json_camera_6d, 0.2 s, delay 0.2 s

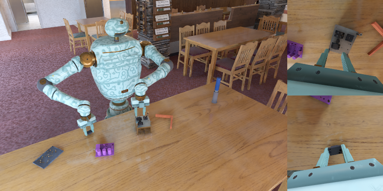R -371 250 1346, 2 86 52, -75 35 -56, 39. L -24 120 1301, -2 86 51, 97 -10 21, 41. Base. Camera 930, -2 -85 -52
{"right": {"position": [-0.371, 0.250, 1.346], "rotation": [0.662, 0.376, -0.648, -0.749, 0.354, -0.560], "gripper": 0.039}, "left": {"position": [-0.024, 0.120, 1.301], "rotation": [-0.236, -0.505, 0.831, 0.972, -0.101, 0.214], "gripper": 0.041}, "base": [0.000, 0.000, 0.000]}

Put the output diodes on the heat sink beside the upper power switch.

{"right": {"position": [-0.350, 0.211, 1.327], "rotation": [0.765, 0.258, -0.590, -0.633, 0.473, -0.613], "gripper": 0.031}, "left": {"position": [-0.015, 0.097, 1.303], "rotation": [-0.507, -0.470, 0.723, 0.840, -0.080, 0.537], "gripper": 0.042}, "base": [0.000, 0.000, 0.000]}
